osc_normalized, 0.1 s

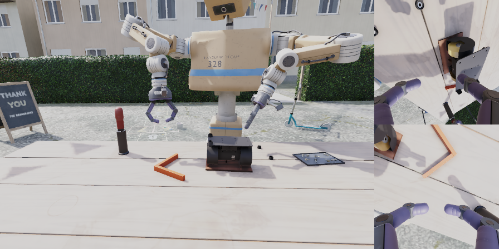R 428 -239 142, 12 7 -99, 50 -87 0, 24, tips 0 -21 130, 0 20 131. L 362 98 125, 33 -42 -85, 93 -3 37, 62, tips 0 46 146, 0 -34 134. Base. Camera 1163 48 366, -93 -23 -28, -24 97 -2

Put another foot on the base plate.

[0.000, 0.000, 0.000, 0.000, 0.000, 0.000, 0.62, 0.000, 0.000, 0.000, 0.000, 0.000, 0.000, -0.095, 0.073, -0.072, -0.006, 0.087, 0.133, 0.26, 0.000, -0.018, -0.022, 0.000, 0.025, 0.000, 0.000, 0.000, 0.000]
